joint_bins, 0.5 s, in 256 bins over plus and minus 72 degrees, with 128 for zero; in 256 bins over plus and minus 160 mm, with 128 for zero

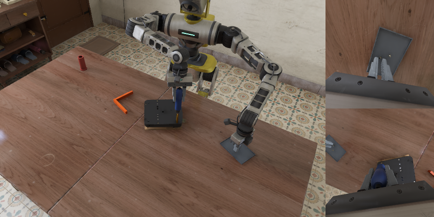R joints 108 -1 -101 76 -80 74 -130, 478 95 970, 23 11 -97, 45 -90 0, 30. L joints 76 56 -88 67 -94 78 -105, 508 417 796, -1 0 -100, -89 46 0, 10. Torso joints 354. Base. Camera 1298 362 1748, -66 -28 -70, -40 92 1

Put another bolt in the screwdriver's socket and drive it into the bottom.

128 128 128 128 128 128 128 0 128 127 129 125 128 129 63 24 128 128 128 128
